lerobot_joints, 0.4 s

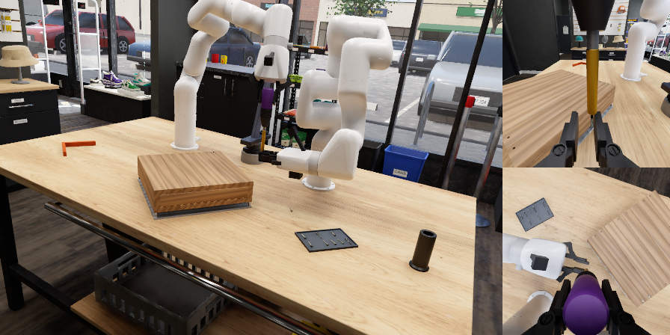R joints 124 16 -61 93 -1 65 -133, 297 200 342, 34 12 -93, 33 -94 0, 36. L joints -38 5 5 159 62 92 14, 304 225 150, 9 -99 -9, -100 -9 0, 19. Camera 1324 738 522, -82 -46 -34, -51 85 9
{"right_j1.pos": 123.9, "right_j2.pos": 16.4, "right_j3.pos": -60.7, "right_j4.pos": 92.5, "right_j5.pos": -1.0, "right_j6.pos": 64.6, "right_j7.pos": -133.0, "right_grip.pos": 41, "left_j1.pos": -38.3, "left_j2.pos": 5.4, "left_j3.pos": 5.4, "left_j4.pos": 159.4, "left_j5.pos": 61.8, "left_j6.pos": 91.8, "left_j7.pos": 13.6, "left_grip.pos": 21}

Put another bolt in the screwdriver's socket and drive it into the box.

{"right_j1.pos": 124.2, "right_j2.pos": 16.2, "right_j3.pos": -61.0, "right_j4.pos": 92.9, "right_j5.pos": -1.6, "right_j6.pos": 64.1, "right_j7.pos": -132.6, "right_grip.pos": 1, "left_j1.pos": -38.3, "left_j2.pos": 5.4, "left_j3.pos": 5.4, "left_j4.pos": 159.5, "left_j5.pos": 61.7, "left_j6.pos": 91.9, "left_j7.pos": 13.6, "left_grip.pos": 11}
